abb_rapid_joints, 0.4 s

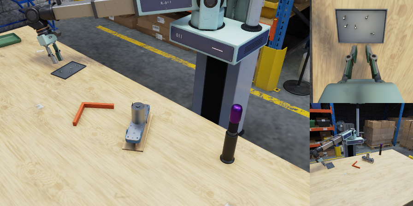R joints 52 82 166 166 9 -102 23, 509 -538 44, -9 36 -93, 97 26 1, 24. Torso joints 640. Base. Camera 1170 742 753, -59 -56 -58, -69 73 0
MoveAbsJ [52.2,81.7,165.7,165.9,8.8,-101.8,23.2], vmax, fine, tool0;
g_MoveTo 24.0;
Set_torso [640.0];
Set_base [0.0,0.0,0.0];

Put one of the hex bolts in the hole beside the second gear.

MoveAbsJ [53.7,80.6,165.6,165.8,17.3,-106.2,34.2], vmax, fine, tool0;
